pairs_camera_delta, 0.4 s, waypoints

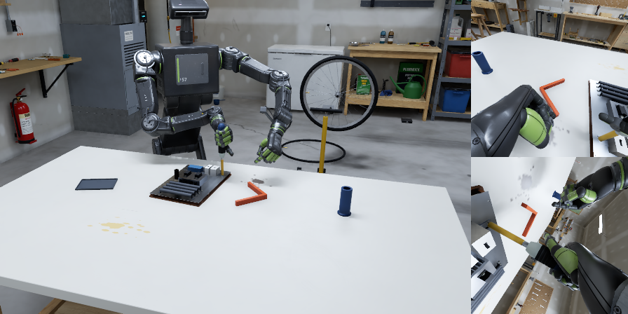R -81 -40 1641, -46 55 -70, 89 21 -41, 0, tips 65 97 78, 21 30 70, 5 29 60, -11 28 55, -27 37 70. L 88 16 1676, -64 75 20, -25 -44 86, 0, tips 21 -44 80, 17 -47 124, 6 -44 74, -10 -40 66, -22 -38 60. Base. Camera 1476, 0 -93 -36

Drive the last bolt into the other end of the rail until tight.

R: position x=+0 y=+4 z=+2 rotation rx=-0.3 ry=+0.0 rz=+0.2 grip=+1 thumb thumb_x=-1 thumb_y=-1 thumb_z=+2 index index_x=+0 index_y=+0 index_z=-3 middle middle_x=+0 middle_y=+2 middle_z=-1 ring ring_x=+0 ring_y=+1 ring_z=-2 little little_x=+0 little_y=+1 little_z=-2 | L: position x=+0 y=+0 z=+0 thumb thumb_x=+0 thumb_y=+0 thumb_z=+0 index index_x=+0 index_y=+0 index_z=+0 middle middle_x=+0 middle_y=+0 middle_z=+1 ring ring_x=+0 ring_y=+0 ring_z=+0 little little_x=+0 little_y=+0 little_z=+0 | base forward=+0 left=+0 turn_left=+0.0
